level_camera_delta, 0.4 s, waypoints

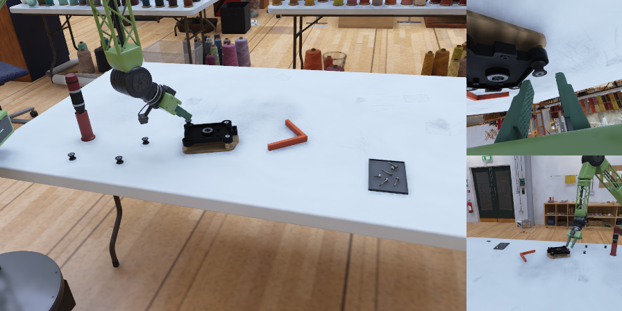R -191 577 1205, 49 73 48, -69 0 72, 33. Base. Camera 653, -3 52 85, 100 7 0

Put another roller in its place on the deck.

R427473486495473503501 B500500500
